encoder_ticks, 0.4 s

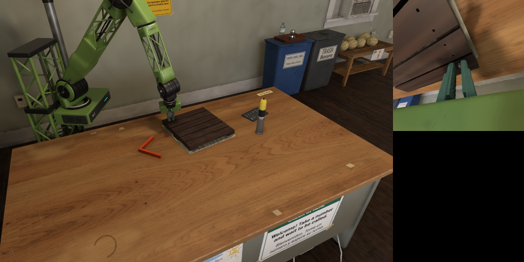R joints 15 37 126 30 28 -156, 658 -105 53, -6 26 -96, -92 -38 -5, 13. Torso joints 569. Base. Camera 927 -1422 876, -8 83 -56, 100 9 -1
2222,2471,3476,2392,2366,272,13,569,0,0,2048

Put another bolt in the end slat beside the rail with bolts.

2158,2458,3427,2218,2332,466,13,569,0,0,2048
